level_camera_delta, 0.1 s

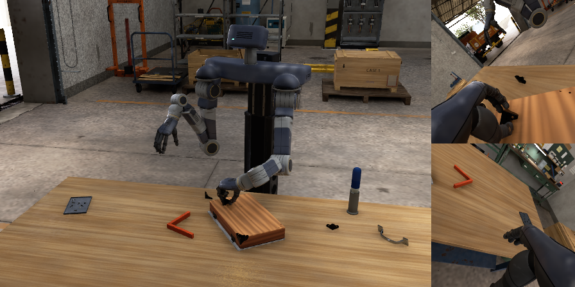R -232 777 2000, 0 100 0, -53 0 -85, 96, tips 15 -12 123, 21 106 124, 4 106 125, -13 107 122, -28 104 102. L 38 871 1636, -21 96 20, 72 29 -63, 24, tips 15 -27 124, 24 -67 125, 6 -67 125, -10 -40 66, -22 -39 60. Base. Camera 946, 0 35 93, 100 1 0

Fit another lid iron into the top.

R500500500 L499502500500500500492t500495500i500504500m500505500l500500500 B500500500
